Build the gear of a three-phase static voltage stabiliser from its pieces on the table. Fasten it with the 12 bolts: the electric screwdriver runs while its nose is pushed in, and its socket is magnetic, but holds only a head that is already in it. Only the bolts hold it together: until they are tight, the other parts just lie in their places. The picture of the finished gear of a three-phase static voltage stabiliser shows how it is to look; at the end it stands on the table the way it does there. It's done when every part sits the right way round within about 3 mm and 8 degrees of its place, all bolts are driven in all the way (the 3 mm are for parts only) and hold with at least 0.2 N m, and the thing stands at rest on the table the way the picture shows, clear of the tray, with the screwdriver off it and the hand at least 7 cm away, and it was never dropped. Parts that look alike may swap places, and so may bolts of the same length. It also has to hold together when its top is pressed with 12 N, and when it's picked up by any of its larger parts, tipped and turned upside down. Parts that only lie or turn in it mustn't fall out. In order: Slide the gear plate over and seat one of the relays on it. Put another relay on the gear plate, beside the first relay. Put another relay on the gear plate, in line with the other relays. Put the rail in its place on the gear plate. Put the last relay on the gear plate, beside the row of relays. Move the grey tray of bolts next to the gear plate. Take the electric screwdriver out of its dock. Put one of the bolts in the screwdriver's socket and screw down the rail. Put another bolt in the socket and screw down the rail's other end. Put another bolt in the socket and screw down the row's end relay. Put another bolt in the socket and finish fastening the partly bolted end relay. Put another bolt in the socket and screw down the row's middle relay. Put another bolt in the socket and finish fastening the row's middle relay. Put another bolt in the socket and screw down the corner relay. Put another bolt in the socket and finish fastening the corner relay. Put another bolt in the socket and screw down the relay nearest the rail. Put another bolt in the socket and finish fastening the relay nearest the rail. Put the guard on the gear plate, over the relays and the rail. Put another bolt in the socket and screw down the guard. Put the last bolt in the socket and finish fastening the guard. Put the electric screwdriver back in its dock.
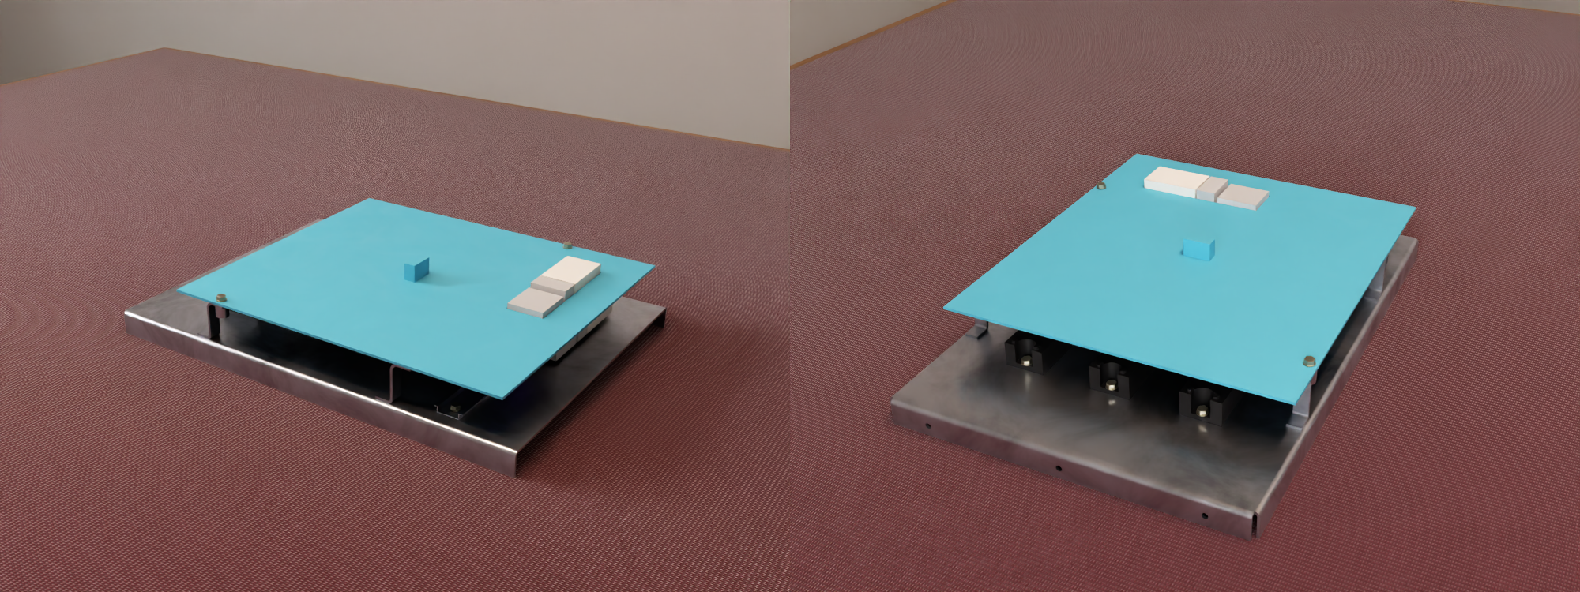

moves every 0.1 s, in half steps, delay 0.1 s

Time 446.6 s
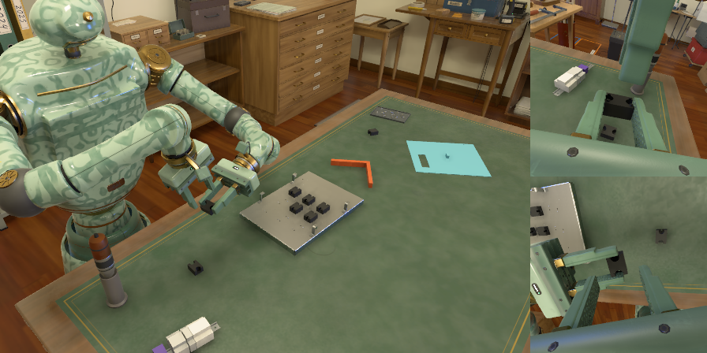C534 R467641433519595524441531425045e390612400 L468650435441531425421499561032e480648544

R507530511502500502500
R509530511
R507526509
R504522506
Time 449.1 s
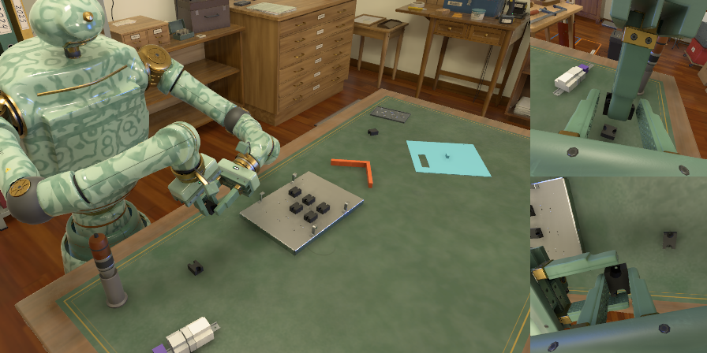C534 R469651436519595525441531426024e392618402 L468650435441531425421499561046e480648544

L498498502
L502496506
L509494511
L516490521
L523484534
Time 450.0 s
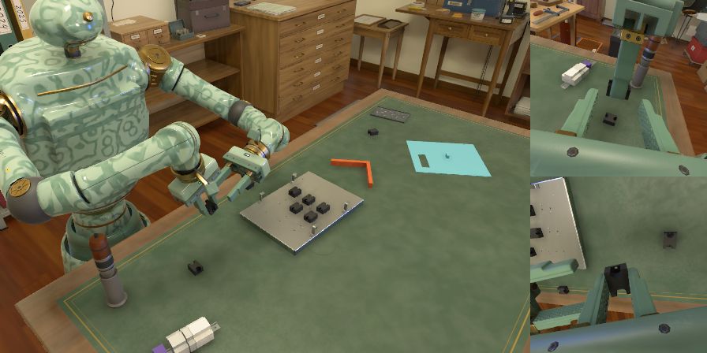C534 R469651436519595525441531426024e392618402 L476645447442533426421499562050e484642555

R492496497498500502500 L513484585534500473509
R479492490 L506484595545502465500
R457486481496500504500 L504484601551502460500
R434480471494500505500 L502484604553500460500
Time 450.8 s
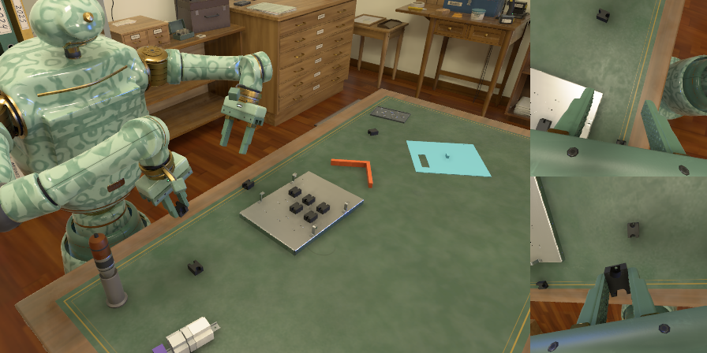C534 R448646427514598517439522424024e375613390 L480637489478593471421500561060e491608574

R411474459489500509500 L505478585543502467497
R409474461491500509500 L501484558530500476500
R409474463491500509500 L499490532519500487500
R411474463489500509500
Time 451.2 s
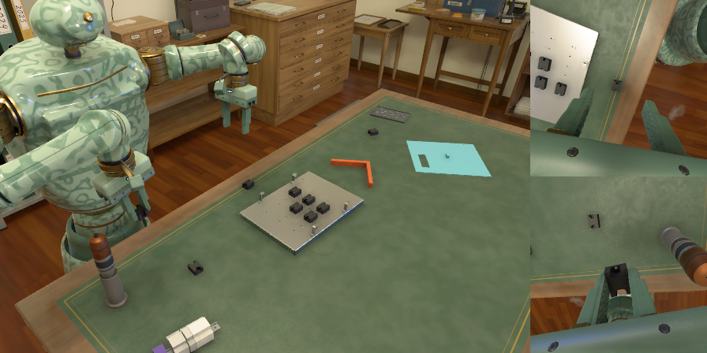C534 R428640418508599509438512422024e359607384 L481634505499600497421500561060e490599575

R415474463489500511500
R417472463489500509500
R428476470491500507500
R447484480496500506500
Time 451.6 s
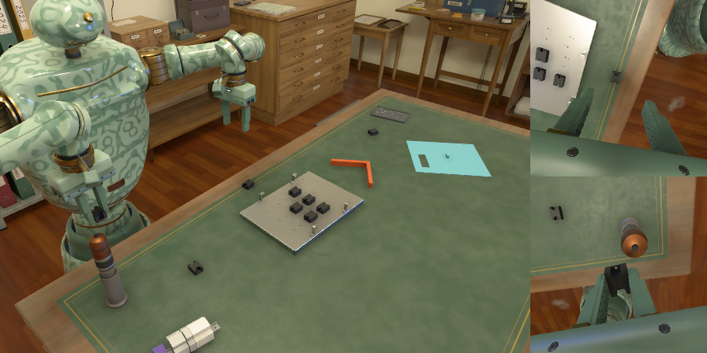C534 R410635410503600501438503422024e344601382 L481633506499600500421500562060e490598575

R473492488498500504500
R490496495
hold
hold
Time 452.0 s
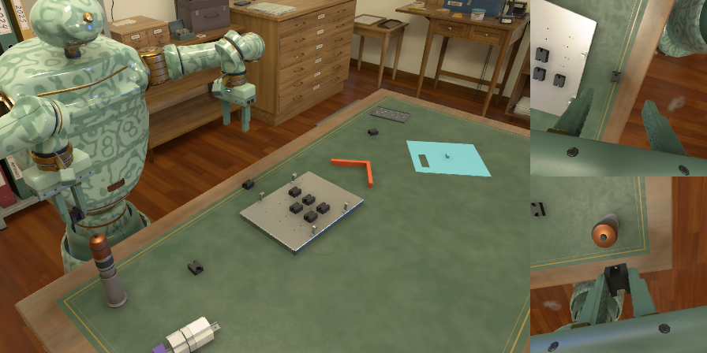C534 R405633408500600500438500422024e341599382 L481633506499600500421500562060e490598575

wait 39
L500500502500500500505
L506504498
L516512495
L535524489500502498500
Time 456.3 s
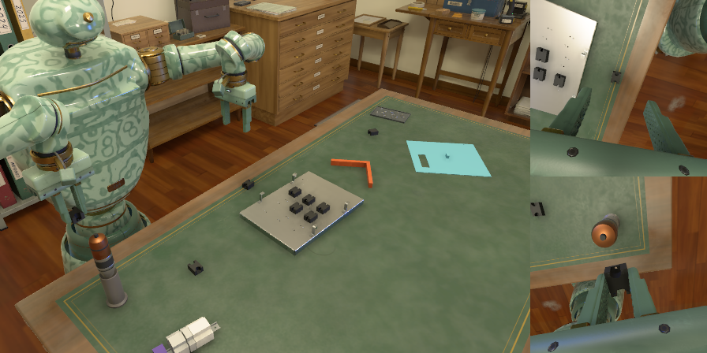C534 R405633408500600500438500422024e341599382 L483634505499600500421500562065e490599575

L554536482500504498504
L566544479500506500500
L572548480500506500500
L574548478500506498500
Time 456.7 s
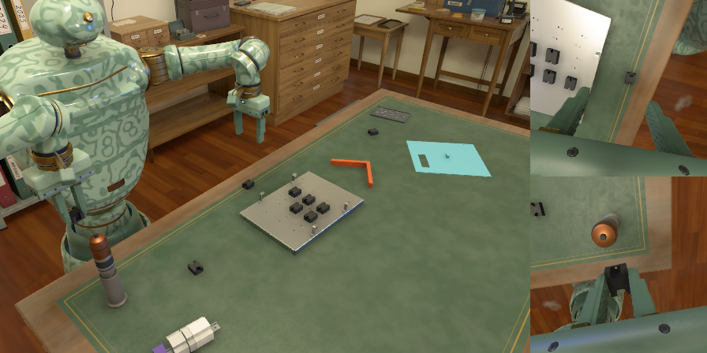C534 R405633408500600500438500422024e341599382 L495643501499600500423499564069e491602571

L572546478500506498500
L574546478498506498500
L578546480498506498504
L578546480498504498500
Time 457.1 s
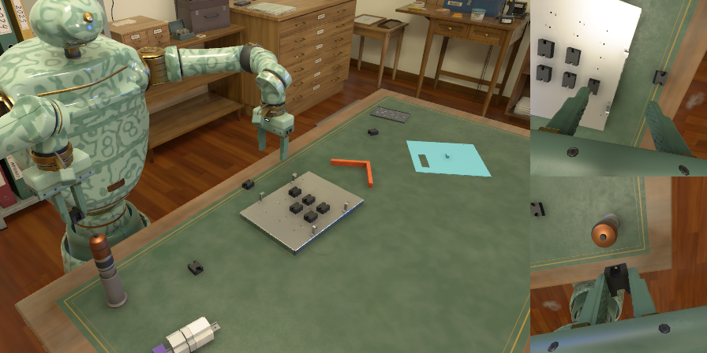C534 R405633408500600500438500422024e341599382 L511653496499600500426499568070e493606564

L572548478500504498497
L568546475500506498500
L566542477498506498500
L551530484498504498500
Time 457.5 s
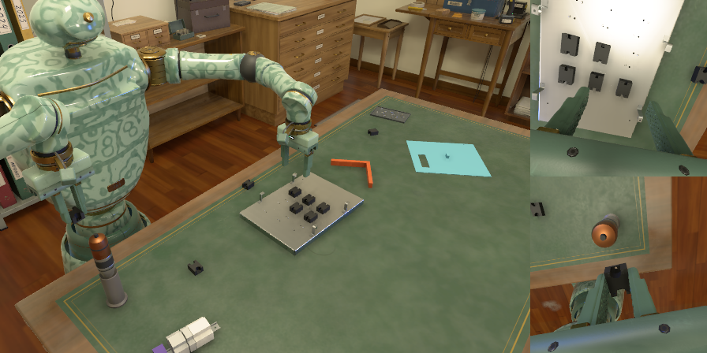C534 R405633408500600500438500422024e341599382 L527664491499600501429499571070e493609553

L531518490
L516508495
hold
hold
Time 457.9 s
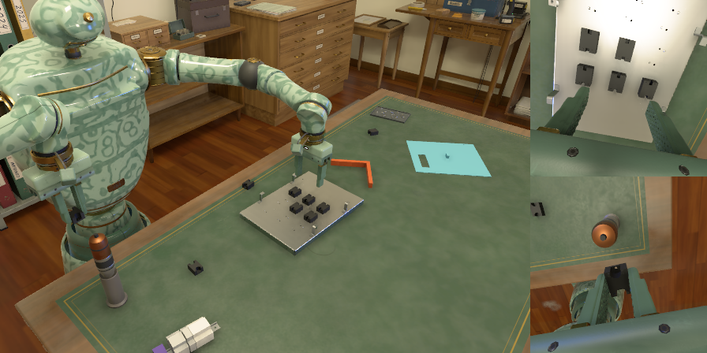C534 R405633408500600500438500422024e341599382 L534668489499600500430499571070e493611548

hold
hold
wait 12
L500500500500500500493
L500506500
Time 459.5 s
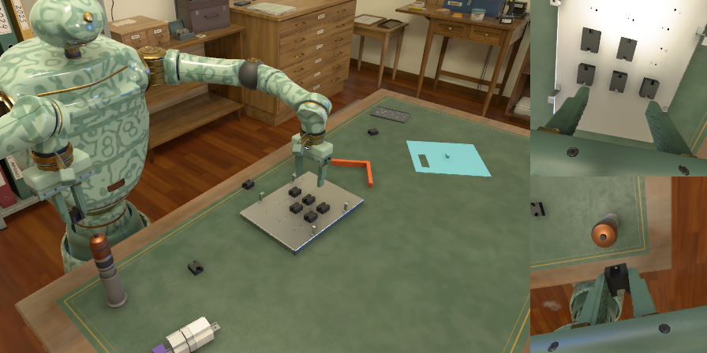C534 R405633408500600500438500422024e341599382 L534668489500600500430500571063e493611548

L498514500500500500481
L498530500
L498548502500500500495
L500554500
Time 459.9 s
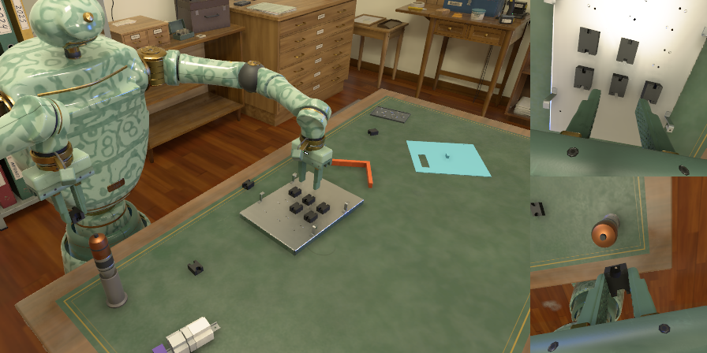C534 R405633408500600500438500422024e341599382 L534675489500600500430500571039e493614548

L500552498
L500546498e495532494
L500540500
L498528500
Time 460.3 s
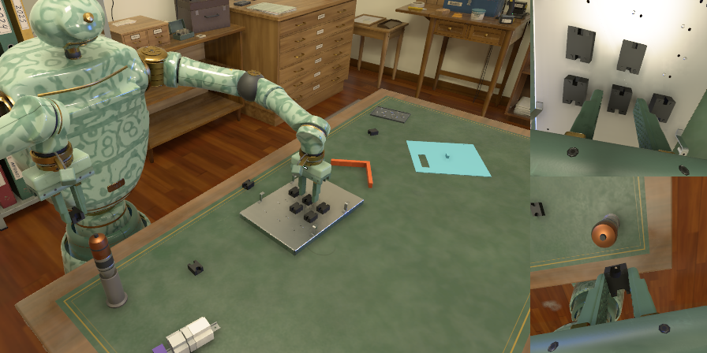C534 R405633408500600500438500422024e341600382 L534686488499600500430499571039e492621546

L498514498
hold
hold
L500500502500500500461
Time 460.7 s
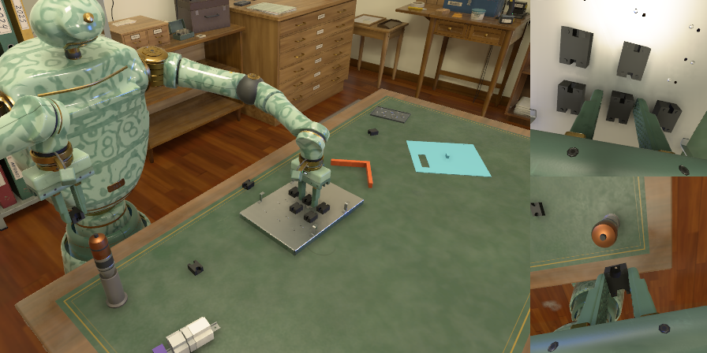C534 R405633408500600500438500422024e341600382 L534688488500600500430500571039e491622545

hold
hold
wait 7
L498498498
L494496496
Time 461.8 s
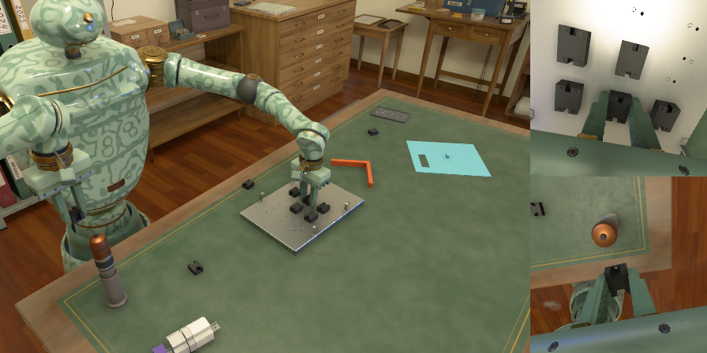C534 R405633408500600500438500422024e341600382 L534688488499600500430499571025e491622546

L485496491
L471496484
L458496477
L450496472
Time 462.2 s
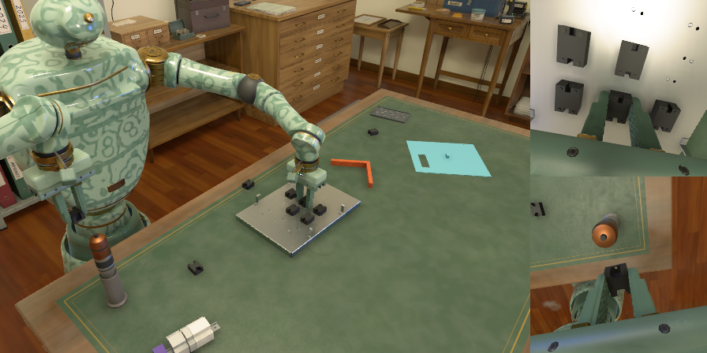C534 R405633408500600500438500422024e341600382 L528688485500600500430500571025e491622546

L448496472
L448496472
L448494472
L448494470
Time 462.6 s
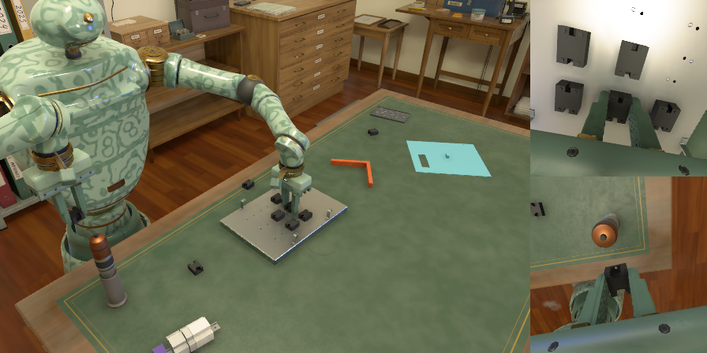C534 R405633408500600500438500422024e341600382 L517688479500600501430500571025e491623545

L448494472
L446496472
L444496471
L448496474
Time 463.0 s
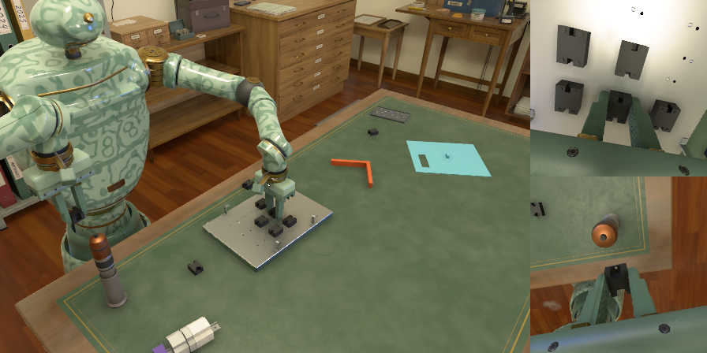C534 R405633408500600500438500422024e341600382 L505688472500600501430499571025e490624542

L458496477
L471496484
L483498491
hold
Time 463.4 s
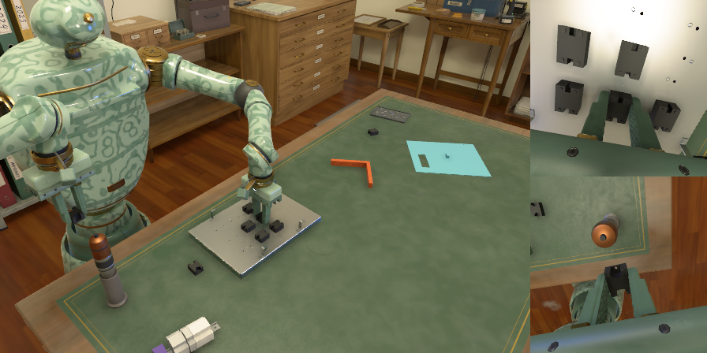C534 R405633408500600500438500422024e341600382 L498688468500600501430500571025e490624540

L496496500
hold
hold
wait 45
L498496500500500500515
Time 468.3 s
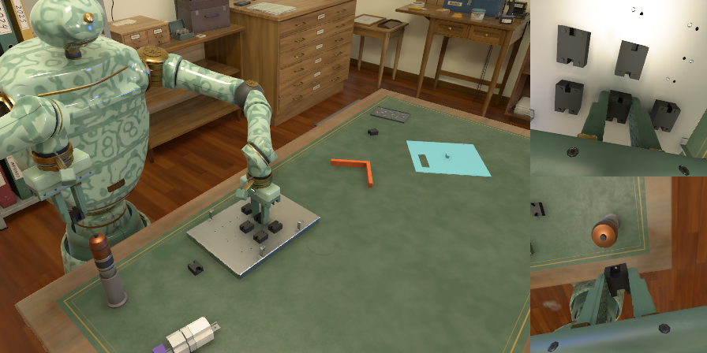C534 R405633408500600500438500422024e341600382 L498688468500600500430500571025e490624540

R508502505500494500500 L498496500500500500513
R519506512500488500500
R542512525500478500500 L502492502
R563518537500466500500 L502482502
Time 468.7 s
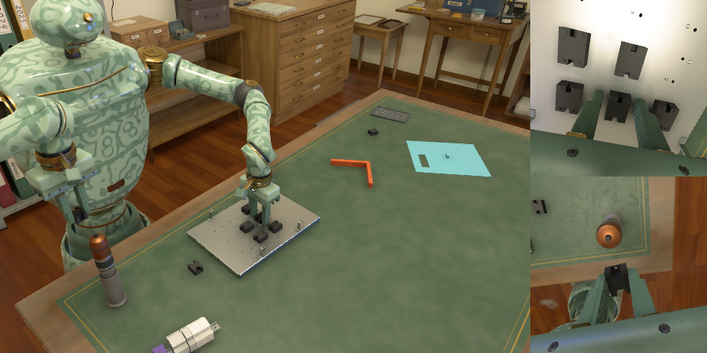C534 R408634409500600500443500418024e347600382 L498687468500600500430500571038e490624539

R575524544498458500500 L500462502e504488504
R579526546500456498500 L500442502500500500506
R581524547500456498500 L495432510
R581522543500456498500 L490430519500500500516
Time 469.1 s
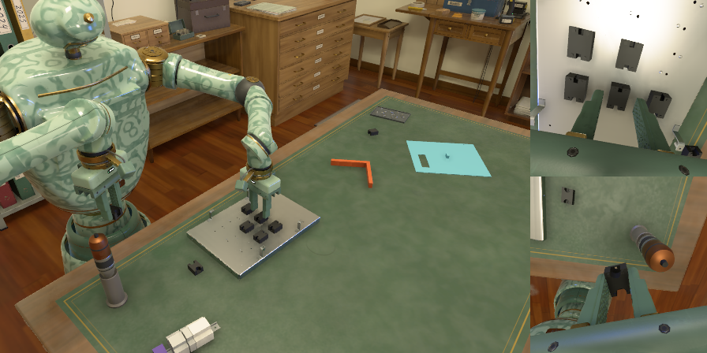C534 R425640419499600500472500404024e366600386 L498677468500600500430500571044e491619541

R583522545500454498500e579510534 L485432535
R585524545500454498500 L478434548500500500506
R581526547500456498500 L471436558
R576528548500456496500 L469434562
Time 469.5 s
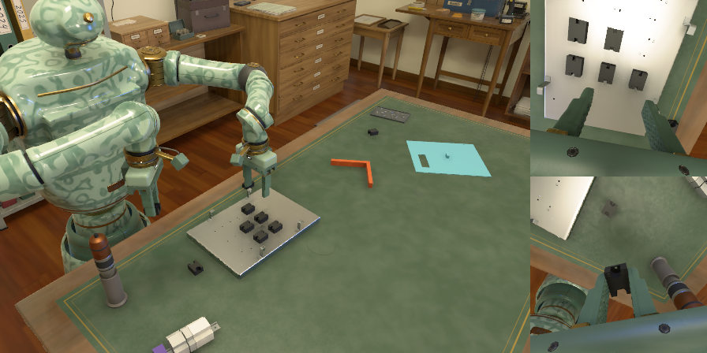C534 R444646428499600500506500400024e384601395 L494662477500600500430501571060e493611551

R576528550500454496500 L471436560
R580528551500454498500 L471436558
R581526547500454498500 L471436558
R579524544500456498500 L469434560
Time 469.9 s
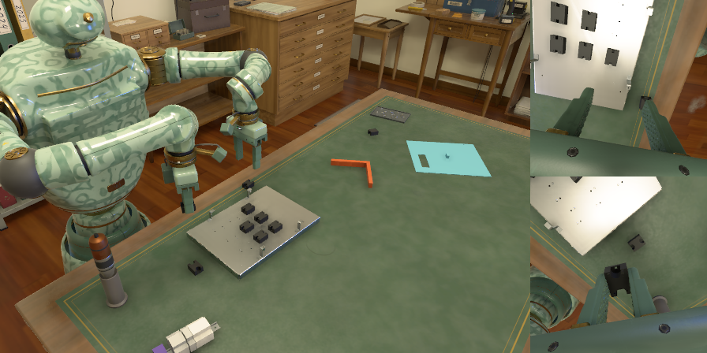C534 R461652439499600500540500408024e399602408 L488648490501600499430501571060e493603563

R571528542500460496500 L469436558
R563534537500464496500 L472444552
R548542530500472498500 L477458536
R532548523500480498500 L484474523
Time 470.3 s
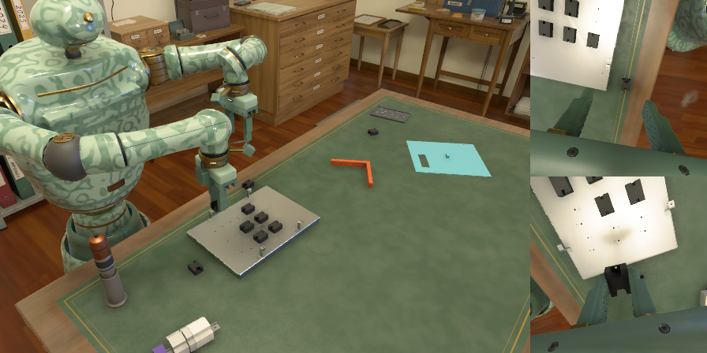C534 R476660447499600500565500424024e409605423 L483635502501600499430501571060e491597572

R519556514 L489486511
R507560507500496498500 L496496506
R502560504
R500558504
